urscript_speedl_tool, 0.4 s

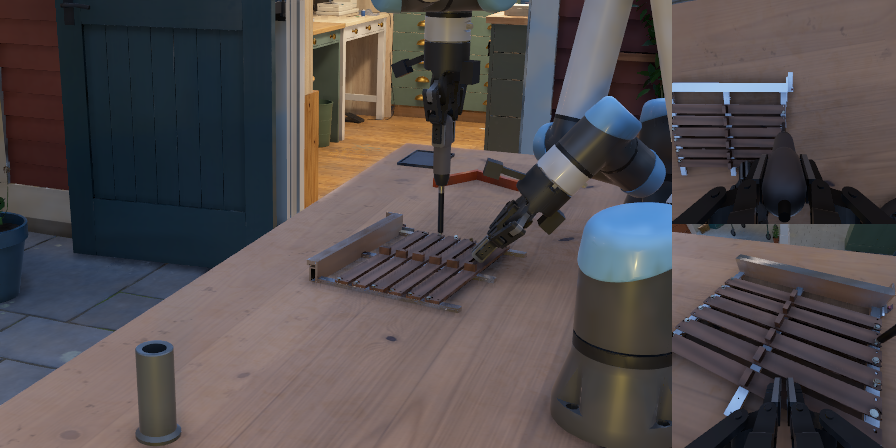R 245 474 1426, -65 76 7, 11 1 99, 6. L 185 316 1568, 0 100 -1, 50 1 87, 34. Camera 513, 0 29 96, 100 -1 0

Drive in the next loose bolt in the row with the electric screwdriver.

speedl(in_tool([0.000, 0.000, 0.000, 0.00, 0.00, 0.00]), a=5) # right
rq_move(231) # right
speedl(in_tool([-0.018, -0.010, 0.000, 0.00, 0.00, 0.00]), a=5) # left
rq_move(183) # left
